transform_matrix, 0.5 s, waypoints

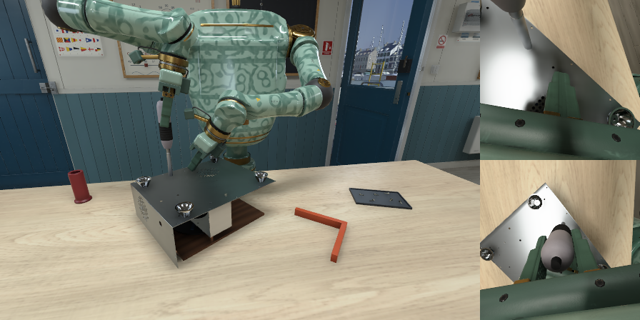R 389 -230 260, 2 -25 -97, -99 -12 1, 31. L 361 -174 121, -26 -54 -80, -90 43 0, 0. Base. Camera 981 -120 364, -93 13 -35, 14 99 -1
right matrix: 0.123 -0.992 0.019 0.389 -0.959 -0.123 -0.254 -0.230 0.255 0.013 -0.967 0.260; gripper: 0.031
left matrix: -0.349 -0.901 -0.258 0.361 -0.719 0.434 -0.543 -0.174 0.601 -0.003 -0.799 0.121; gripper: 0.000
base: 0.000 0.000 0.000

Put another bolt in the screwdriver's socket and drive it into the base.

right matrix: 0.131 -0.991 0.004 0.391 -0.958 -0.128 -0.258 -0.231 0.256 0.030 -0.966 0.260; gripper: 0.021
left matrix: -0.351 -0.902 -0.253 0.361 -0.726 0.432 -0.534 -0.172 0.591 -0.004 -0.807 0.111
